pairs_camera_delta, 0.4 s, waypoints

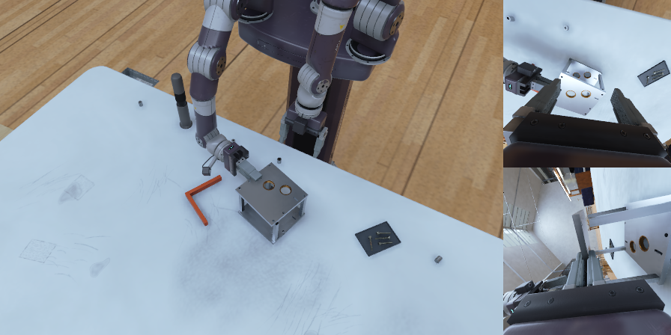R 14 31 1172, 70 59 -41, 0 57 82, 9. L 136 -65 1106, -7 67 74, 86 41 -29, 94. Base. Camera 1863, 0 -58 -81

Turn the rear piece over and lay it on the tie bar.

R: position x=+1 y=+1 z=+0 rotation rx=-0.5 ry=-0.1 rz=-0.9 grip=-9 | L: position x=+0 y=+0 z=+0 | base forward=+0 left=+1 turn_left=+0.0
